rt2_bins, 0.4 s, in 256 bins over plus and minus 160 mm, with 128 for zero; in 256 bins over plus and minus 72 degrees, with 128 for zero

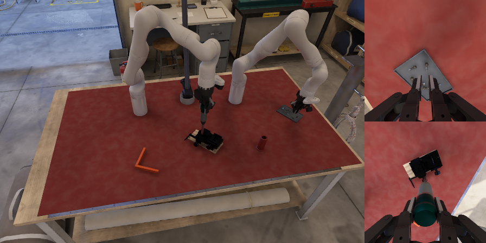R 420 1 304, -1 1 -100, 94 34 0, 34. L 301 639 75, -12 0 -99, -6 -100 0, 12. Camera 1264 -256 1093, -69 12 -71, 17 98 0

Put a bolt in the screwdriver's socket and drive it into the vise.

0 128 128 128 128 128 128 254 124 126 100 128 128 130 219
